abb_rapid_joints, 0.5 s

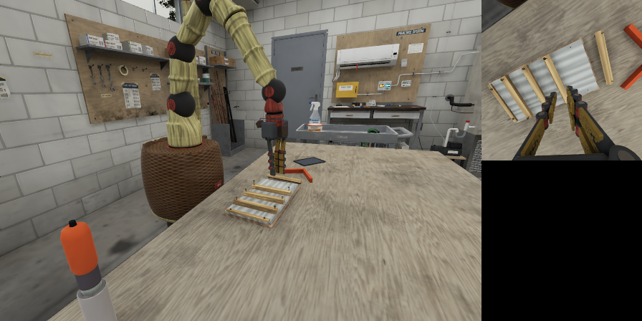R joints 8 9 29 110 -1 29 20, 503 -71 866, 5 -2 -100, 45 89 1, 23. Torso joints 174. Base. Camera 712 -817 1141, -41 86 -29, 91 42 -3
MoveAbsJ [8.2,9.4,29.0,109.9,-1.4,28.9,19.6], vmax, fine, tool0;
g_MoveTo 22.6;
Set_torso [173.6];
Set_base [0.0,0.0,0.0];

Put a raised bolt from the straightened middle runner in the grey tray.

MoveAbsJ [6.4,6.9,31.0,111.3,-7.9,29.9,81.4], vmax, fine, tool0;
g_MoveTo 18.1;
